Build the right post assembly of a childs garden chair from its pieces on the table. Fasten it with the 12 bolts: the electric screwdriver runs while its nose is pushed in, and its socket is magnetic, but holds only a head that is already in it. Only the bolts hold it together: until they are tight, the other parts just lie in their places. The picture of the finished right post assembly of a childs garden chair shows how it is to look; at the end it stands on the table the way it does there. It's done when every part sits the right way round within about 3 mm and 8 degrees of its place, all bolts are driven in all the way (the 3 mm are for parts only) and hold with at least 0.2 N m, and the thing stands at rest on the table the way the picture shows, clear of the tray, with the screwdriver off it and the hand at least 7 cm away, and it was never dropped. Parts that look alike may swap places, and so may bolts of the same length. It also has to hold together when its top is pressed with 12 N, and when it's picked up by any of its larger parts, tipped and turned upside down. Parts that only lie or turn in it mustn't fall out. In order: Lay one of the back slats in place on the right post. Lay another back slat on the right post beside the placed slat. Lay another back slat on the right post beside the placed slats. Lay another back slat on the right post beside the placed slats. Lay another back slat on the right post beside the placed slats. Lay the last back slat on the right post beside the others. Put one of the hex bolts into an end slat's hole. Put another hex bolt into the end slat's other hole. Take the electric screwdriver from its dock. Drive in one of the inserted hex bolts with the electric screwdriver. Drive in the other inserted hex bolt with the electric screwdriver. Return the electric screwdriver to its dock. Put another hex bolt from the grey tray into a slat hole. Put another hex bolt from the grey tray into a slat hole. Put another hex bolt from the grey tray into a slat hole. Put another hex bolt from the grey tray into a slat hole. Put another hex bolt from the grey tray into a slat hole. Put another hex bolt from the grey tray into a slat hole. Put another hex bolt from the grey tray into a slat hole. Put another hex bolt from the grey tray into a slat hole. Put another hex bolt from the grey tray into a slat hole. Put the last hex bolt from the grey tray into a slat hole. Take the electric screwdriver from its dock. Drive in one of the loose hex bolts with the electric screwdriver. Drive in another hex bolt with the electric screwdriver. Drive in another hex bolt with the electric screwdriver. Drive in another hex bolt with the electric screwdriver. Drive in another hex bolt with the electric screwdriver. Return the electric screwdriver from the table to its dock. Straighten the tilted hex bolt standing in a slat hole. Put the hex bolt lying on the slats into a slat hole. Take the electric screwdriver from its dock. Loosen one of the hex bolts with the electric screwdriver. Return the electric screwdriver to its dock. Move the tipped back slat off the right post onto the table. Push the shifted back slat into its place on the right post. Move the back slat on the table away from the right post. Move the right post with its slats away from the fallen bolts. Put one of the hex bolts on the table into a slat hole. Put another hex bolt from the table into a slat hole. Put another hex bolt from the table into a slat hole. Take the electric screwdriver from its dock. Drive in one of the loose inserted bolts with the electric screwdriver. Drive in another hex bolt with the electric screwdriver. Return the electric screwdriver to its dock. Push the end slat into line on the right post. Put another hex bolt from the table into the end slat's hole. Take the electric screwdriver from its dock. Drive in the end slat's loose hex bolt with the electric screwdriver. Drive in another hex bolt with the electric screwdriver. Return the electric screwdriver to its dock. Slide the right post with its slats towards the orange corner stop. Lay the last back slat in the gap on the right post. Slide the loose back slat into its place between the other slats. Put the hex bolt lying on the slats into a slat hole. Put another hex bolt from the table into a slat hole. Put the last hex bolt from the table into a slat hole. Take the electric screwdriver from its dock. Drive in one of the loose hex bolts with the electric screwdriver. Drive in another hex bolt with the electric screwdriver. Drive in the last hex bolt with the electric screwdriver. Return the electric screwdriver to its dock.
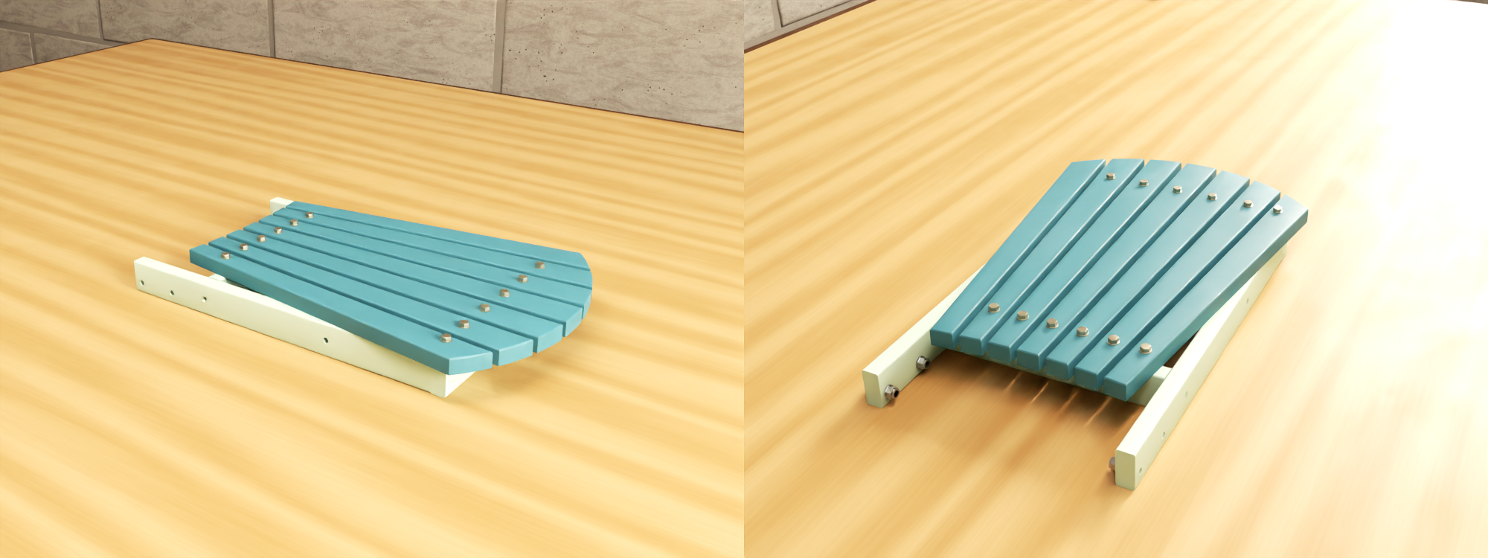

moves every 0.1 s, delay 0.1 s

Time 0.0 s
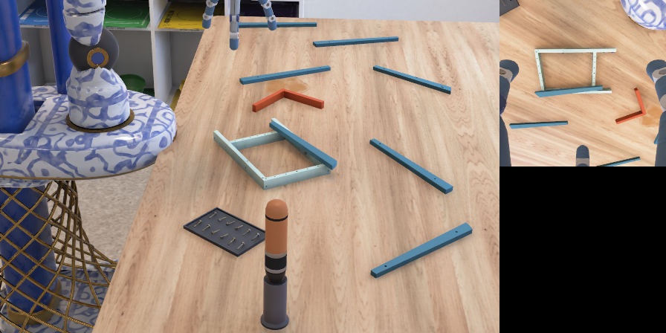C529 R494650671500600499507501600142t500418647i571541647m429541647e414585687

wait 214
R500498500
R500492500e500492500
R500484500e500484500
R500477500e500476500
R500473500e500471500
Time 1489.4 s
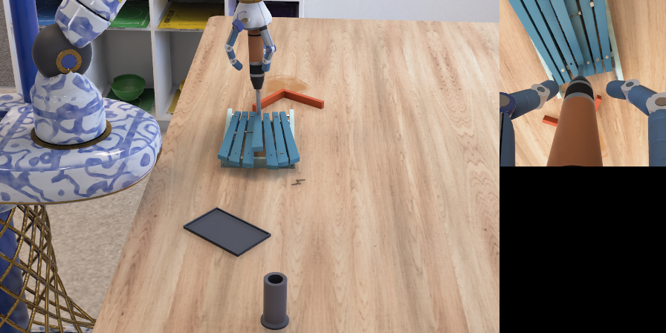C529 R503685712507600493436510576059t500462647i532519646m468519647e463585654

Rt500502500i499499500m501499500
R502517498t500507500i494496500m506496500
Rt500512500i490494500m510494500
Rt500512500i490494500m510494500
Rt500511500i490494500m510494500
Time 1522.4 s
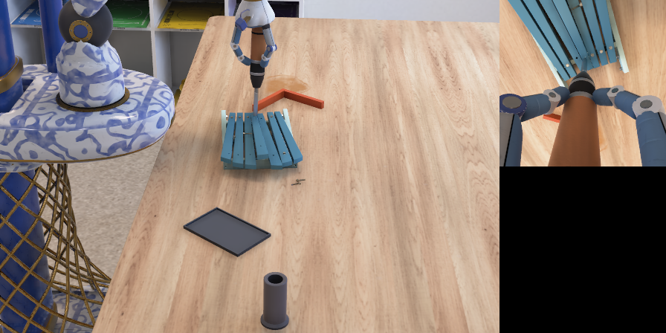C529 R504683711505600497436505577029t500476645i518511644m482513645e453570671

Rt499520491
Rt499520491m524482482
Rt499520491
Rt499520491m525481482
Rt499520491
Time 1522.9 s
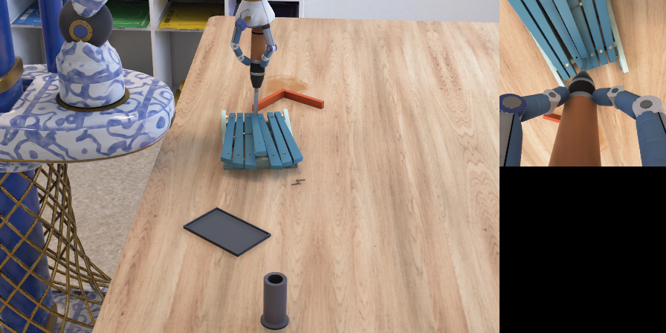C529 R504683711505600497436505577029t500476645i518511644m482513645e453570671

Rt499520491i481492490m525481481
Rt499520491
Rt499520491m523482483
Rt499520491m524482482
Rt499520491m525481481
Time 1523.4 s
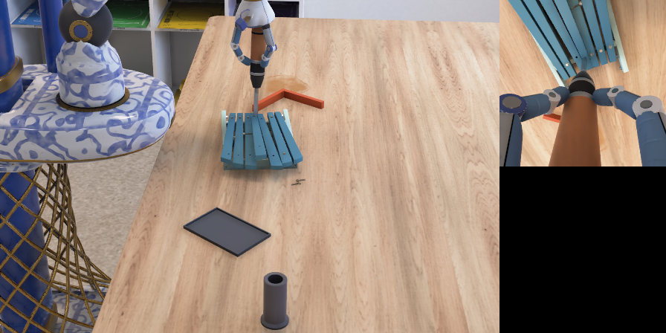C529 R504683711505600497436505577029t500476645i517511644m482513645e453570671

Rt499520491m523482483
Rt499520491m525482482
Rt499520491
Rt499519491i482491490
Rt499519491m524482482
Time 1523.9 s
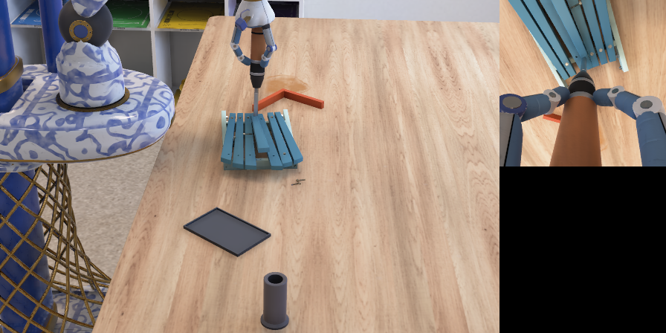C529 R504683711505600497436505577029t500476645i517511644m482513645e453570671

Rt499519491
Rt499519491m525482482
Rt499519491
Rt499519491m525481481
Rt499519491
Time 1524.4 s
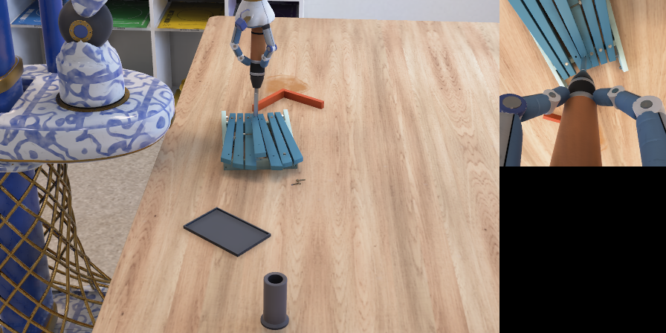C529 R504683711505600497436505577029t500476645i518511644m482513645e453570671

Rt499519491m525481481
Rt499519491
Rt499519491
Rt499519491
Rt499519491
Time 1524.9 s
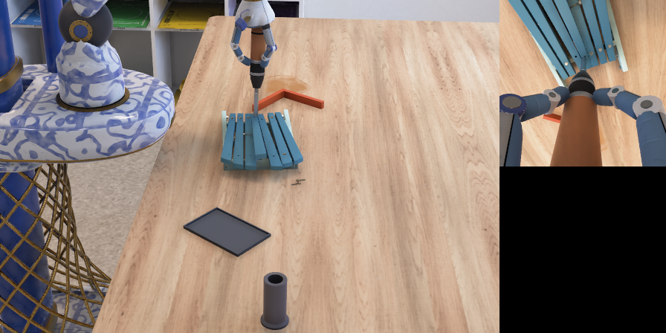C529 R504683711505600497436505577029t500476645i518511644m482513644e453570671

Rt499519491
Rt499519491
Rt499519491i481490489m523482483
Rt499519491m525482481
Rt499519491
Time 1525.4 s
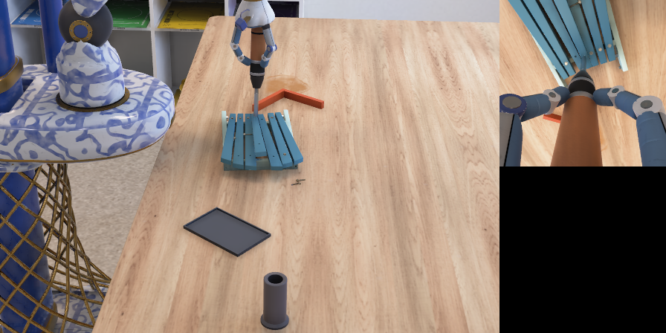C529 R504683711505600497436505577029t500475645i518511644m482513644e453570671

Rt499519491
Rt499519491
Rt499519491m524482482
Rt499519491
Rt499519491
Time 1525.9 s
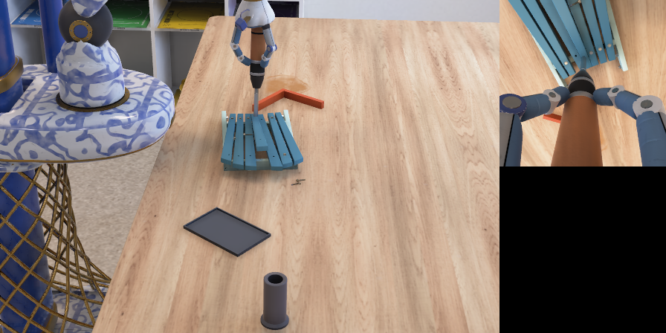C529 R504683711505600497436505577029t500475645i518511644m483513644e453570671

Rt499519491m525481481
Rt499519491
Rt499519491m524481482
Rt499519492m523482483
Rt499519492i480491489m524481482
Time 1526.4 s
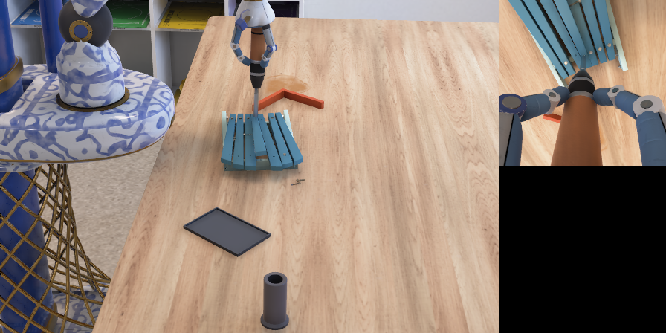C529 R504683711505600497436505577029t500475645i518511644m483513644e453570671

Rt499519491
Rt499520491
Rt499520491m523482483
Rt499520491m525481482
Rt499519491m524482482
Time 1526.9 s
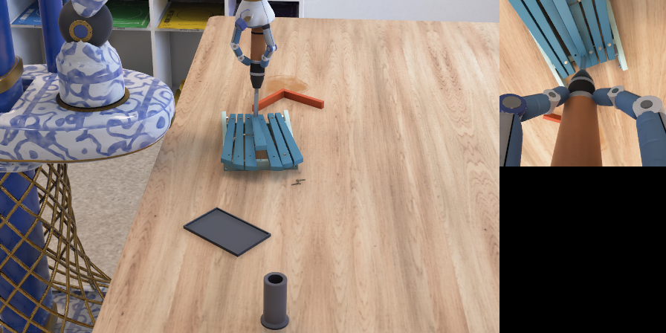C529 R504683711505600497436505577029t500475645i518511644m482513644e453570671

Rt499519491
R500499501499500500500t499520491
R500499504496500501500t499520491m523483484
R500499506494501502500t499519491m524482482
R499499507493501502500t499519492m525481482
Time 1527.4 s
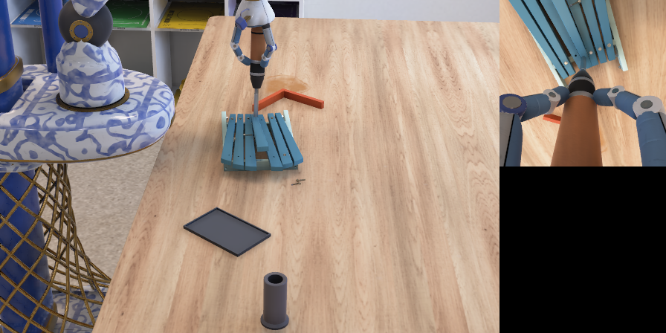C529 R504683712504600495436507576029t500475645i518511644m482513644e454570672

R499499507493501502500t499519492
R499499507493501502500t499520491
R499500507493501502500t499520491
R498500507493500502500t499521490m522483484
R499500507493500502500t499521490i480491488
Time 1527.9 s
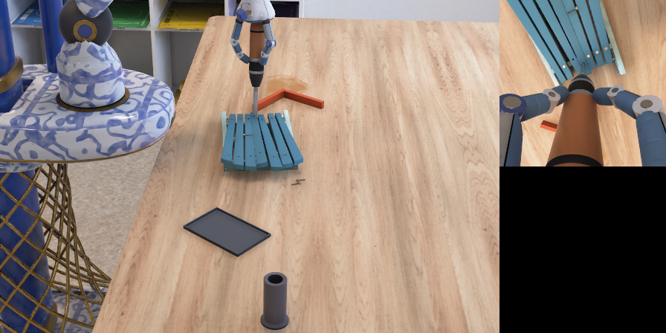C529 R504683715501598480437516576029t500475646i518511645m483512643e459574679

R499500506492501502500t499521490m521484486
R499501506492501502500t499520491i480490488
R498501507493501502500t499520491
R499500505495500502500t499520491m520484487
R499500502497500501500t499520491m523482484
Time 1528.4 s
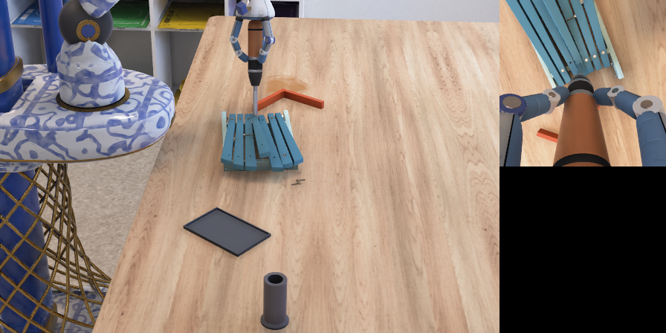C529 R503684718498595469437523574029t500475645i518511645m483513643e463578685

Rt499520491m521483486
Rt499520491
Rt499520491
Rt499520491i479490487
R500498499500500501500t499520491
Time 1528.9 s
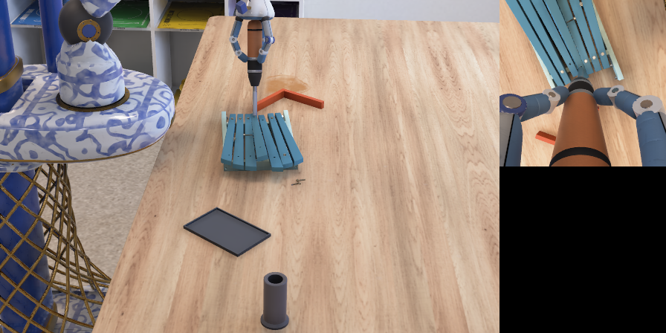C529 R503684719498594466437525574029t500475645i518511645m483512643e463579686

Rt499520490m522483485
R500499500t499520491i479489487
Rt499520491m521483486
Rt499520491
Rt499520491
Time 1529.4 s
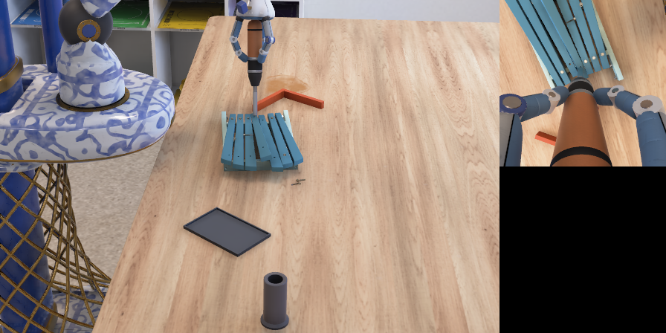C529 R503684718497594466437524574029t500475645i518511645m483512643e464579686

Rt499520491
Rt499520491
Rt499520491
Rt499520491
Rt499520491
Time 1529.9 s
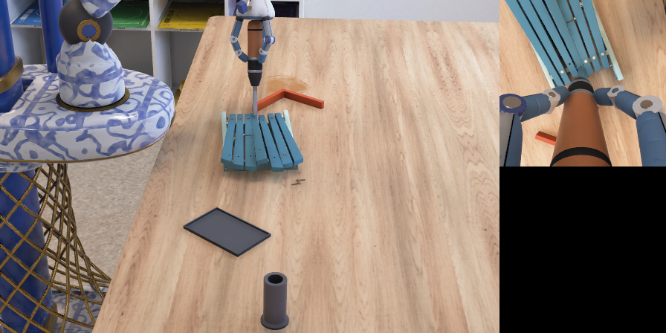C529 R503684718497594466437524574029t500475645i518511645m483512643e464579686

Rt499520491
Rt499520490i479489486
Rt499520490
Rt499520490m521483486
Rt499520491
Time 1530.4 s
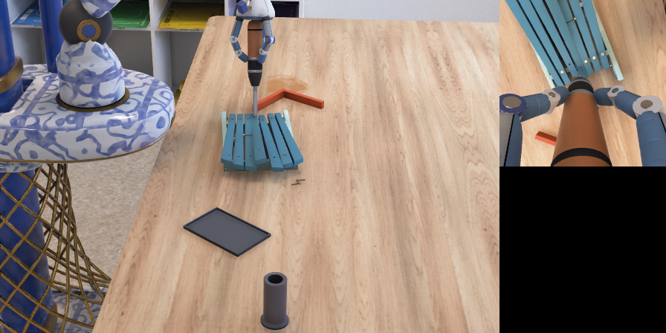C529 R503684718497594466437524574029t500475645i518511645m483512644e464579686

Rt499520491i479488486
Rt499520491
Rt499520491
Rt499520491
Rt499520490
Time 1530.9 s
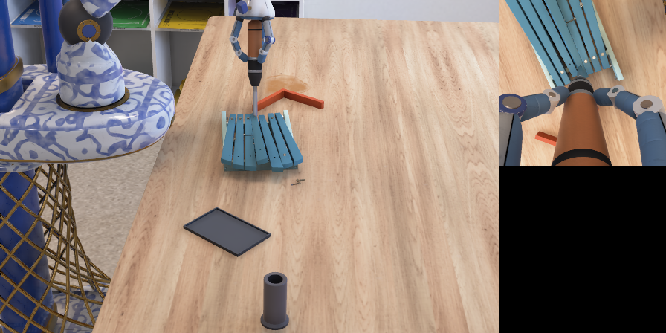C529 R503684718497594466437524574029t500475645i518511644m483512644e464579686

Rt499520490
Rt499520490
Rt499520491
Rt499520491
Rt499520491m521484487
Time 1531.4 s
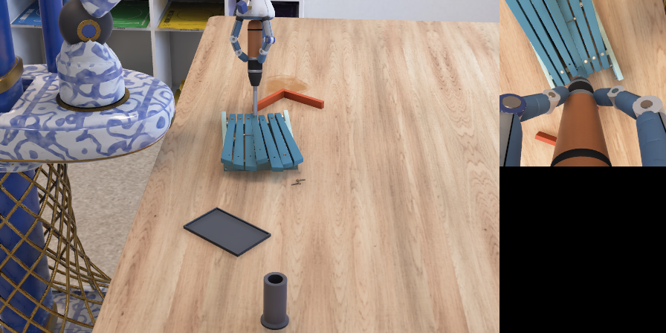C529 R503684718497594466437524574029t500475645i518511644m483512644e464579686

Rt499520491
Rt499520491
Rt499520491
Rt499520491i479487486m522484486
Rt499520491
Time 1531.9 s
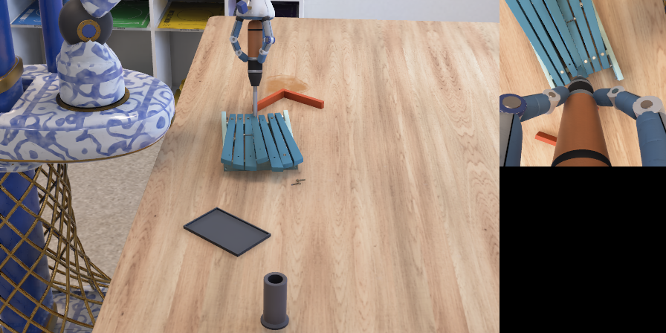C529 R503684718497594466437524574029t500475645i517511644m482512644e464579686

Rt499520491
Rt499520491
Rt499520491
Rt499520491
Rt499520491
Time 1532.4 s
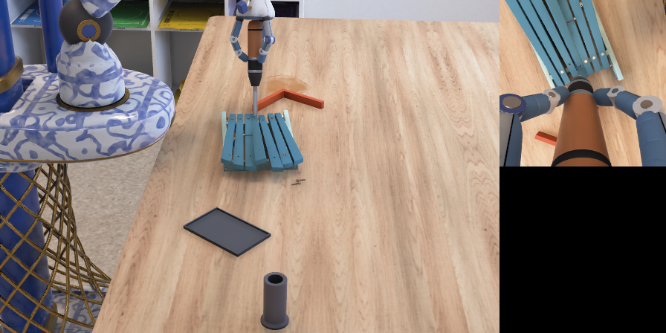C529 R503684718497594466437524574029t500475645i518511644m482512644e464579686

Rt499520491
Rt499520491
Rt499520491
Rt499520491
Rt499520491
